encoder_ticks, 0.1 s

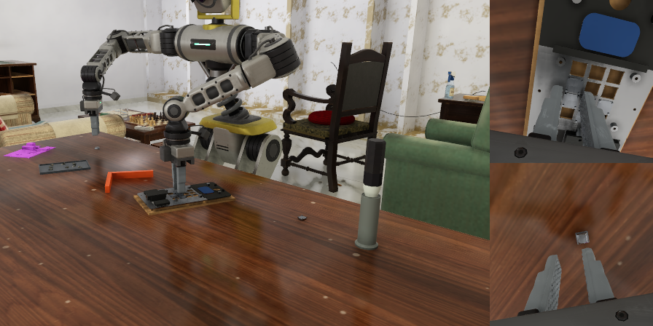R joints 86 88 -110 123 -104 70 -103, 304 -372 824, 0 1 -100, 65 76 0, 25. L joints 87 48 -115 98 -96 64 -149, 436 242 789, 0 0 -100, 36 93 0, 21. Torso joints 392. Base. Camera 1199 1130 1194, -73 -63 -28, -66 75 2
3023,3053,797,3444,867,2843,877,25,3042,2593,741,3164,952,2776,354,21,392,0,0,2048

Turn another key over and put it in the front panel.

3022,3051,796,3444,865,2841,880,25,3042,2593,741,3164,952,2776,354,21,392,0,0,2048
